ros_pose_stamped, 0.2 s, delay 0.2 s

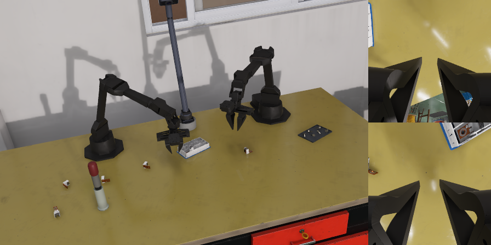R 344 -135 84, -1 -1 -100, 10 99 -1, 30. L 423 138 192, 15 -17 -97, 74 67 0, 23. Camera 1875 -343 1095, -86 15 -49, 23 97 -10
right_pose: {position: {x: 0.3442, y: -0.1353, z: 0.0843}, orientation: {x: -0.052, y: -0.999, z: 0.004, w: 0.004}}
right_gripper: {position: 0.0299}
left_pose: {position: {x: 0.4226, y: 0.1378, z: 0.1916}, orientation: {x: 0.401, y: 0.909, z: -0.046, w: 0.105}}
left_gripper: {position: 0.0234}

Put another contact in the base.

right_pose: {position: {x: 0.3794, y: -0.2160, z: 0.0829}, orientation: {x: -0.231, y: -0.973, z: 0.004, w: 0.002}}
right_gripper: {position: 0.0330}
left_pose: {position: {x: 0.4226, y: 0.1378, z: 0.1913}, orientation: {x: 0.401, y: 0.909, z: -0.046, w: 0.105}}
left_gripper: {position: 0.0237}
